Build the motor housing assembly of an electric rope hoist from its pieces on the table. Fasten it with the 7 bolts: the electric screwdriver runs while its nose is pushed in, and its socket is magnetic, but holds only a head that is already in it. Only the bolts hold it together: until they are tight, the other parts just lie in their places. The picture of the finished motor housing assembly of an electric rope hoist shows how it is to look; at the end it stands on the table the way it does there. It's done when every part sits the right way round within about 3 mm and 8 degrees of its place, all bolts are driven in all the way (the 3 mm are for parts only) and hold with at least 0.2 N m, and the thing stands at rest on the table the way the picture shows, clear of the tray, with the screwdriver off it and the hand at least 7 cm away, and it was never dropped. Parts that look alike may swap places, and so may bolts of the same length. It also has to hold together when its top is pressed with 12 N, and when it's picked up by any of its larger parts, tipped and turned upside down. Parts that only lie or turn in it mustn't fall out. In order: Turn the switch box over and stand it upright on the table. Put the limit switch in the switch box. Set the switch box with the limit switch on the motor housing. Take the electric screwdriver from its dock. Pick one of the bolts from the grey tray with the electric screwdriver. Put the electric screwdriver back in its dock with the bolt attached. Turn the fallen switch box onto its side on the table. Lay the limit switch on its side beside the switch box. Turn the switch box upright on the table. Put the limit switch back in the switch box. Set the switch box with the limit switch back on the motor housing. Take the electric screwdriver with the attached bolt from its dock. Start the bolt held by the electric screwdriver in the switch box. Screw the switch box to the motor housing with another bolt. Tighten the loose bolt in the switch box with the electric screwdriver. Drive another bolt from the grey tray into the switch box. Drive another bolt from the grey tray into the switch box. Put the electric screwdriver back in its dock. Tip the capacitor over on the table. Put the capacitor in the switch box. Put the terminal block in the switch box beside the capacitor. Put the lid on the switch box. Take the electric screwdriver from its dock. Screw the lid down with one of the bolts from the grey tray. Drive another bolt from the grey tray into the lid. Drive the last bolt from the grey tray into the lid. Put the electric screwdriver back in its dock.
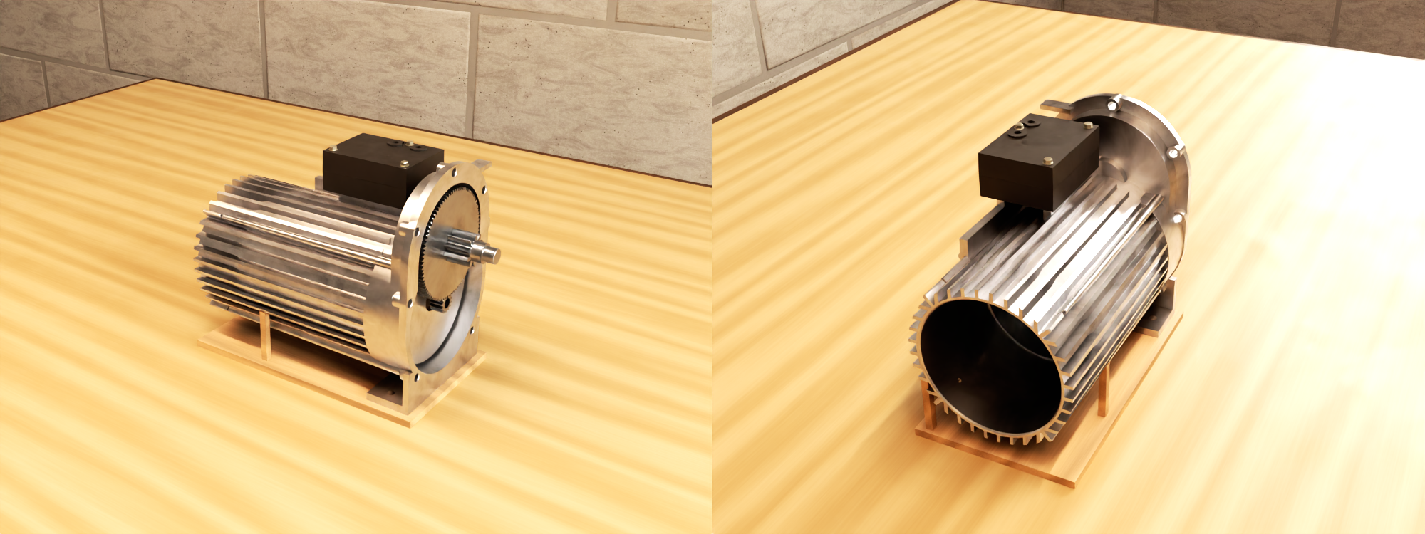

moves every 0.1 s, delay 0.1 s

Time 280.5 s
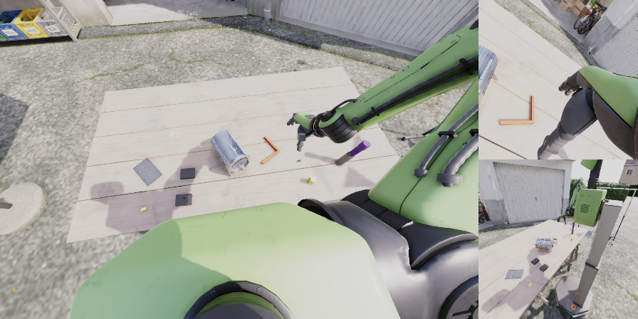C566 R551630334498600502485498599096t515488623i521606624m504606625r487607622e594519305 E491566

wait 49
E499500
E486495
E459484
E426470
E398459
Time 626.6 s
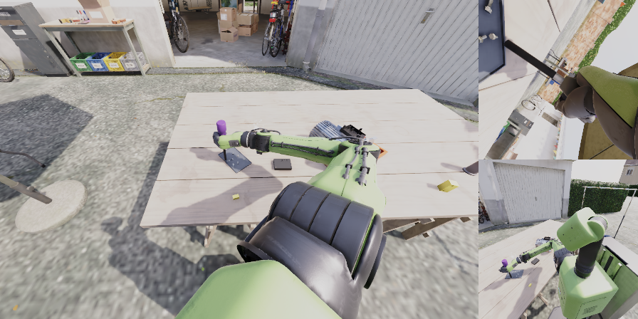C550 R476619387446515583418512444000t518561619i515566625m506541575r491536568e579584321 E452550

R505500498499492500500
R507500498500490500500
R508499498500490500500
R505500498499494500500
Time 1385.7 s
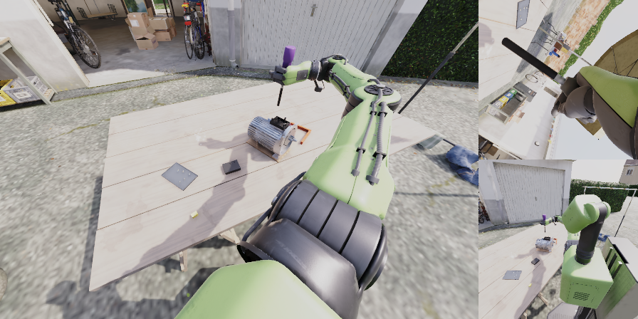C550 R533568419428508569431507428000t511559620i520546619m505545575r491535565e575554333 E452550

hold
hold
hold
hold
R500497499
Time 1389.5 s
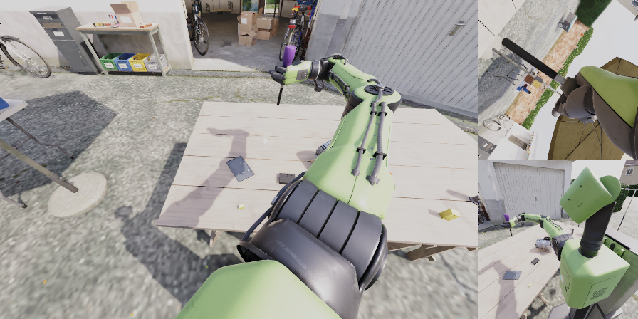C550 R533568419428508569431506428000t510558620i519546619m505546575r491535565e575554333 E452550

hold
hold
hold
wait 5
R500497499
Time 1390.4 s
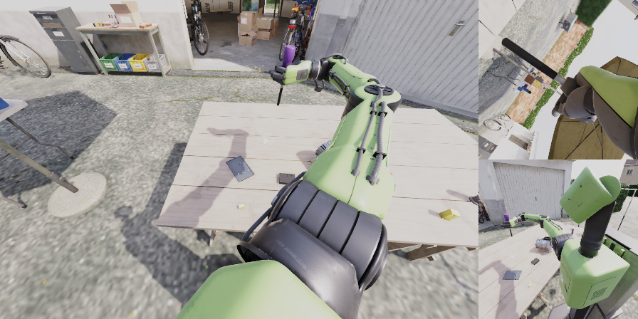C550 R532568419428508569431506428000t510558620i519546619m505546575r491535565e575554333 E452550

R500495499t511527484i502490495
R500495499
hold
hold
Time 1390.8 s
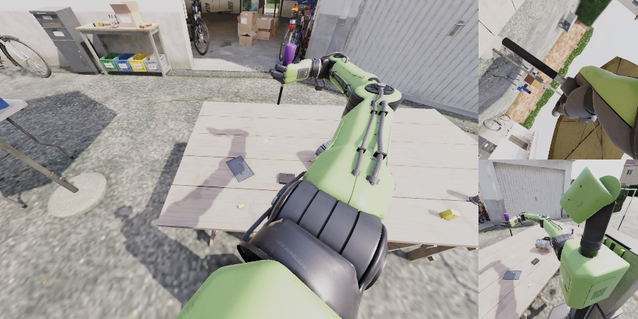C550 R533567419428508569431506428000t509558620i518546619m505546575r491535565e575553333 E452550

Rt512528483
hold
R499499499
hold
R498502500
R495511501500501500500
R491521502500502501500
R487530503500503501500
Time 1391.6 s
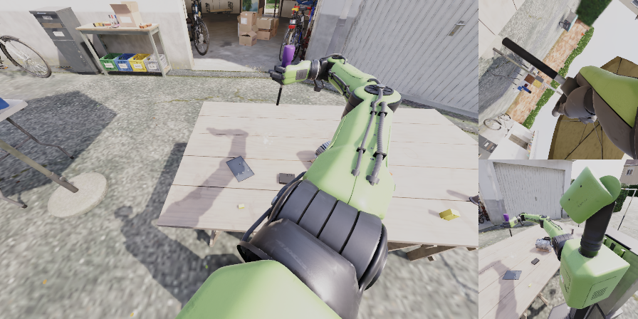C550 R531569420429508570431506428000t509558620i518546619m505546575r491535565e575554333 E452550

R483536502500504501500
R481538500500504501500
R481538498500504500500
R482537497500505500500
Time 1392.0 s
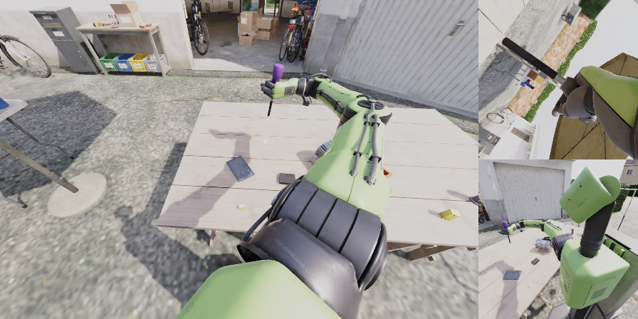C550 R525584421432505573427505432000t509558620i518546619m505546575r491535565e575563332 E452550

R482537495499505500500
R481537493499504500500
R481536491500505500500
R481536489500505499500
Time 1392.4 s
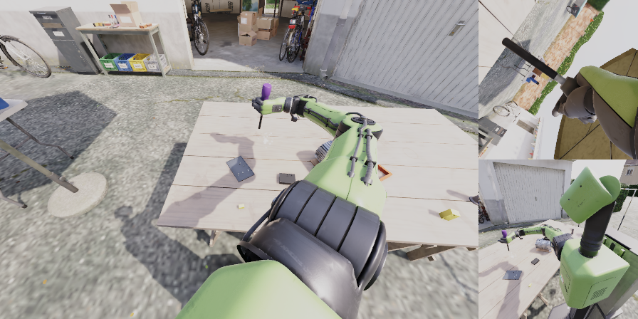C550 R517601419438504578422504438000t509558620i518546619m505546575r491535565e576574329 E452550

R480536487499505499500
R480534485499505499500
R480532483499505499500
R479532480498505498500
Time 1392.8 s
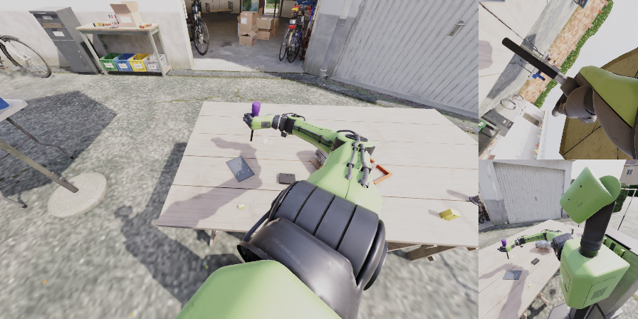C550 R508618415444504583417505444000t509558620i518546619m505546575r491535565e576584324 E452550

R479532478498505498500
R480531476499505498500
R481527476499504498500
R485520480498504498500
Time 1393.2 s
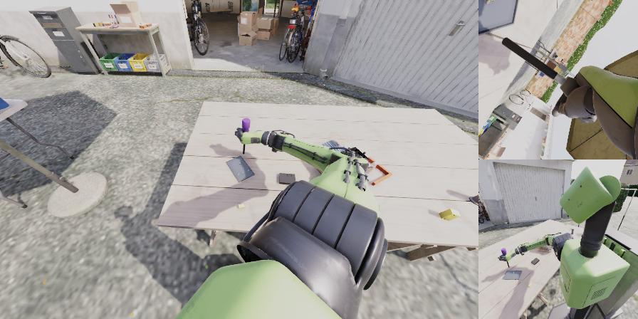C550 R499632406451506587413506451000t509558620i518546619m505546575r491535565e575595318 E452550

R490513486498503498500
R496505493
hold
R501499499
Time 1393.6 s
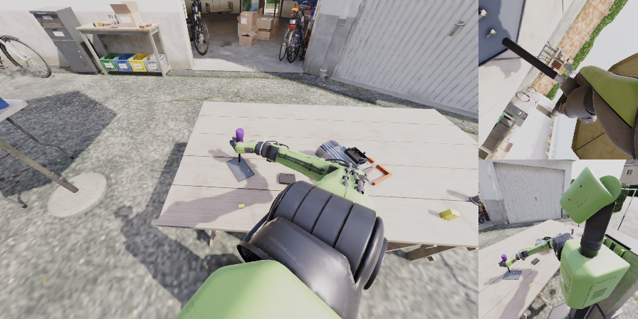C550 R495639400455508589411507455000t509558620i518546619m505546575r491535564e575600313 E452550

hold
hold
R500497499
R500495499
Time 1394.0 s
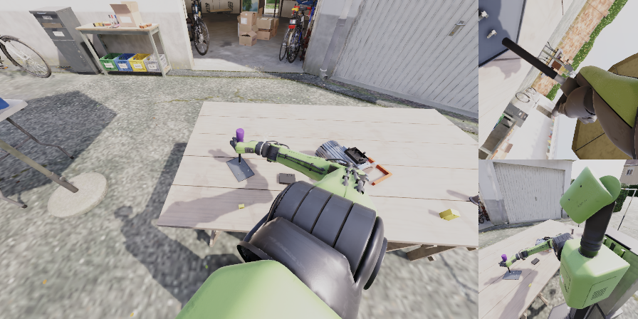C550 R495639400455508589411507454000t509558620i518546619m505546575r491535564e575600314 E452550

R500496499i502491495
Rt512528482
hold
Rt512528483
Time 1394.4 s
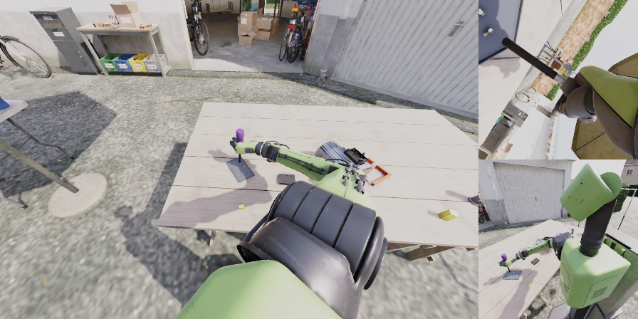C550 R495639400455508589411507454000t509558620i518546619m505546575r491535564e575600313 E452550

Rt512527483i502490495
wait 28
R497504499500503500500
R494509499500505499500
R495507499499504499500
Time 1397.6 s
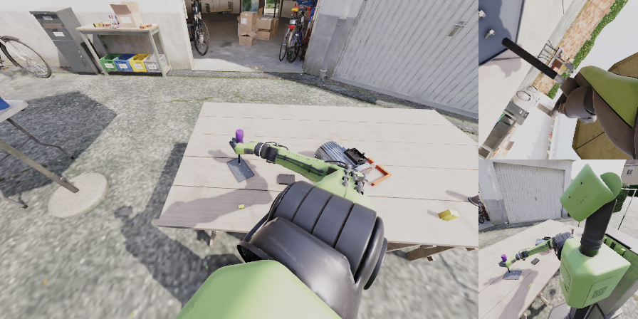C550 R494641400458508590410507457000t510559619i519546619m505546575r491535564e574602313 E452550

hold
hold
hold
hold
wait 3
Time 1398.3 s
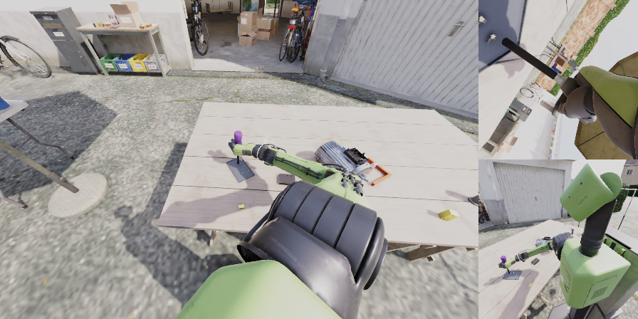C550 R493642400460508591409507459000t510558619i518546619m505546575r491535564e573604311 E452550

hold
hold
hold
hold
hold
hold
hold
hold
hold
hold
hold
hold
hold
hold
Ri502489494
Rt512526484
hold
Ri502490495
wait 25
R499496499500499500500
R500494497500497500500
R504495490499492500500
R509497483499488500500
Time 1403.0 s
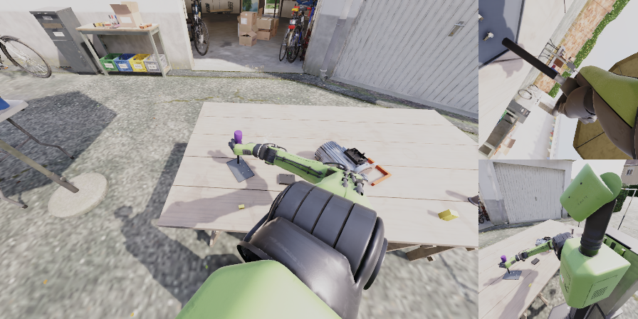C550 R493641399457508590410507456000t510558620i519546619m505546575r491535564e574603312 E452550

R511498481499487499500
R510498480499487499500
R509498480499487500500
R510498480499488500500
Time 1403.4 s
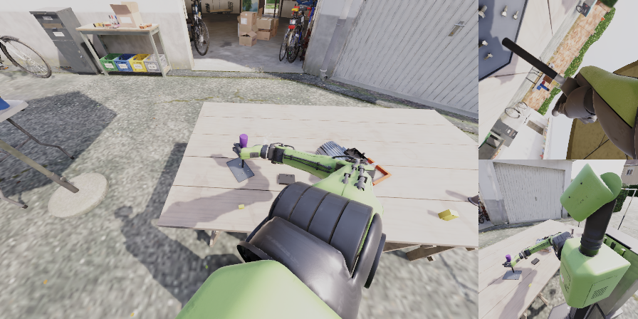C550 R497640390440509580421507440000t510558620i519546619m505546575r491535564e579596313 E452550

R511499479500488500500
R511499479500488500500
R511498480499488500500
R510498482499490500500
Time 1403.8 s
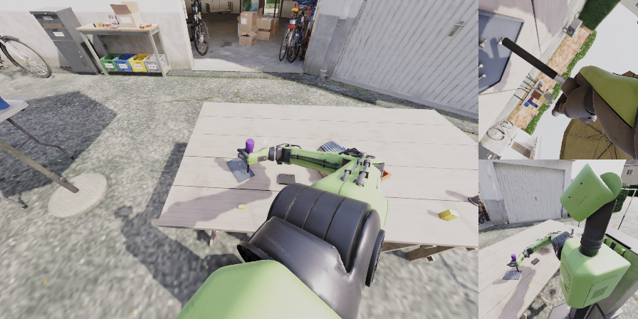C550 R501640380427509567433507426000t510558620i519546619m505546575r491535564e582591314 E452550

R506498489500494500500
Rr500502496
hold
R499500500499500499500
hold
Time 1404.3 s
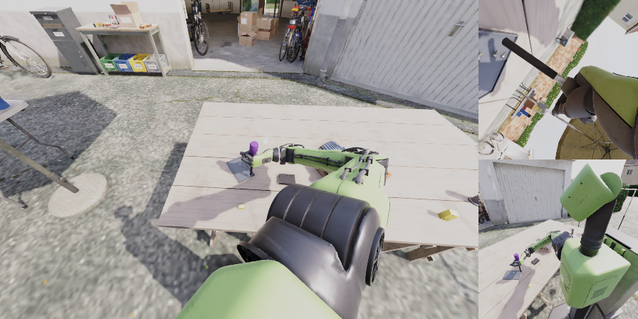C550 R503640376422508562439507421000t510558620i519546619m505546575r491535564e583588314 E452550

hold
hold
hold
hold
hold
hold
hold
hold
hold
hold
hold
R500499500
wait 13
R497500504500502499500
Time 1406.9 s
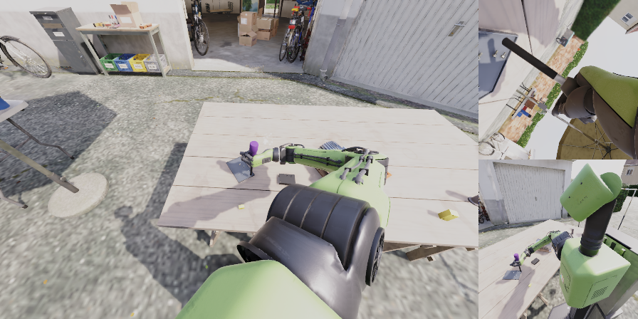C550 R503640376422509562439507421000t510558620i519546619m505546575r491535564e584587314 E452550

R492501514500508499500
R487502522500513500500
R486502526500516499500
R487502527500516499500
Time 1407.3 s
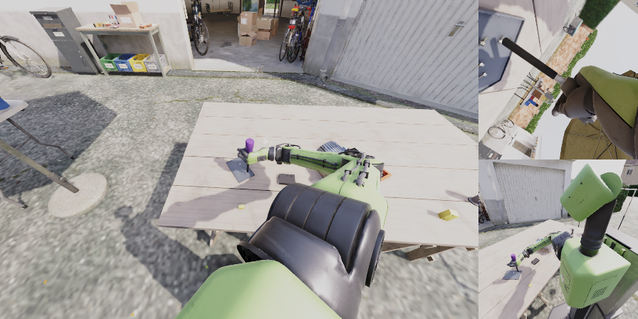C550 R500640384431509572428507431000t510558620i519546619m505546575r491535564e582591314 E452550

R488503525500516500500
R488504524500517500500
R488502525500517499500
R490501521499514499500
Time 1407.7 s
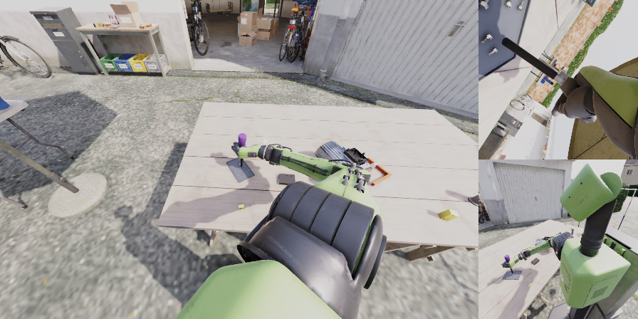C550 R495642396451508587413507450000t510558620i519546619m505546575r491535564e577599312 E452550

R494500511499507500500
hold
hold
hold
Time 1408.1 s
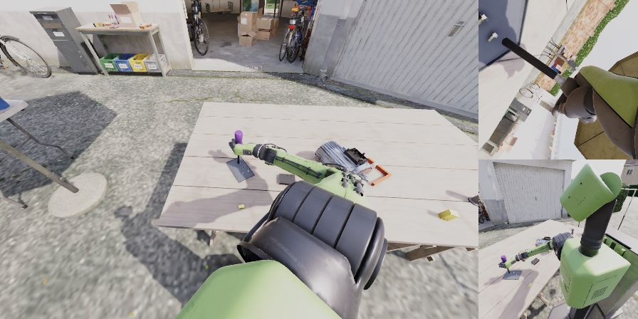C550 R494642400460508591409507459000t510558620i519546619m505546575r491535564e573604312 E452550

hold
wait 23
R499500500499501500500
R498501501500502500500
R498503500500502499500
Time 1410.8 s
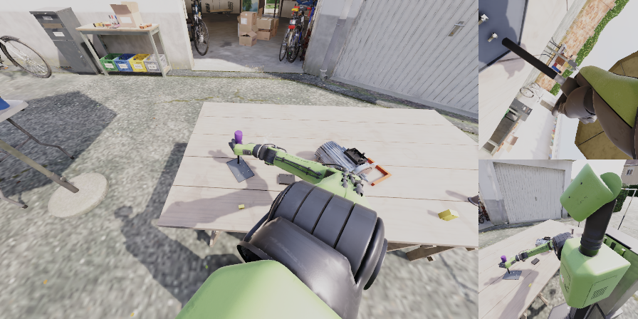C550 R494642400460508591409507460000t510558620i519546619m505546575r491535564e573604312 E452550

R500505499
R500504499499501500500
hold
hold
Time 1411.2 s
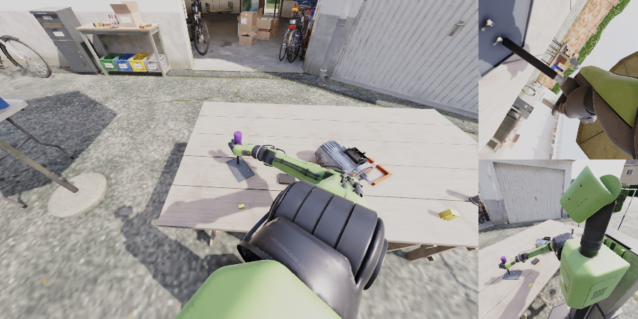C550 R493643400462508592408507462000t510558620i519546619m505546575r491535564e572605311 E452550

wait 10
R501499499500500500500
hold
R502499498500499500500
R503499497
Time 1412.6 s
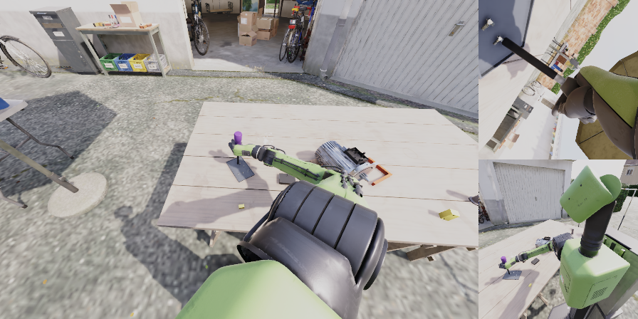C550 R494643400462508592408508461000t510558620i519546619m505546575r491535564e572606311 E452550

R503499497499499500500
R502499496499498500500
R502499497
R502499498499498499500
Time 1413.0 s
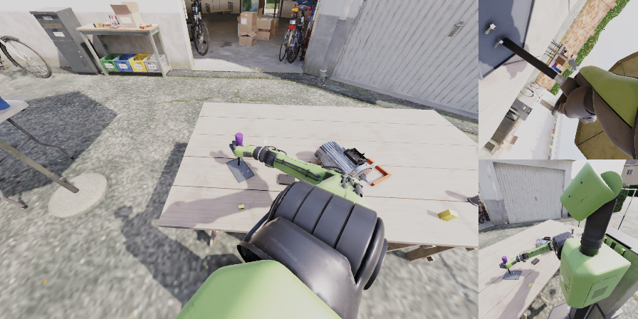C550 R495645399460508591409507460000t510558620i519546619m505546575r491535564e573605311 E452550

R503499498500498500500
R503499498500498500500
R503499498
R503500498499498499500
